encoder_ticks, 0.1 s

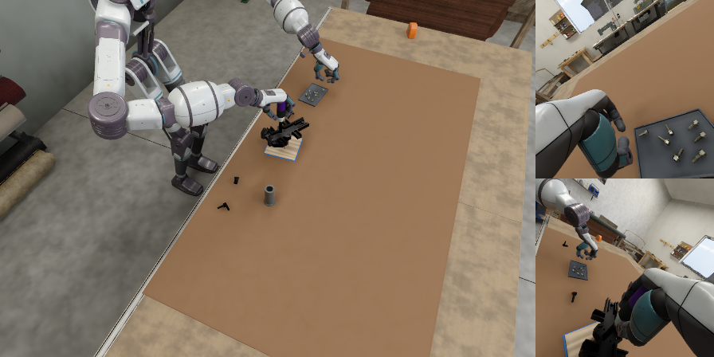R joints 84 61 -82 116 61 -32 14, 665 -140 956, 18 17 -97, 65 72 25, 25, tips 21 37 152, 33 82 154, 9 83 153. L joints 54 53 -53 100 30 -60 54, 720 328 795, 0 0 -100, -99 -12 0, 2, tips 24 -42 133, 27 -75 135, 9 -54 92. Torso joints 510. Base. Camera 1089 -1178 2033, -25 54 -80, 91 42 0
3001,2742,1111,3363,2738,1687,2212,25,21,37,152,33,82,154,9,83,153,2659,2657,1440,3189,2384,1364,2666,2,24,-42,133,27,-75,135,9,-54,92,510,0,0,2048

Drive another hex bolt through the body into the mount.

2997,2741,1110,3360,2733,1692,2213,10,23,60,144,32,72,151,9,73,150,2660,2656,1440,3188,2384,1364,2665,3,24,-41,133,27,-74,135,9,-55,92,509,0,0,2048
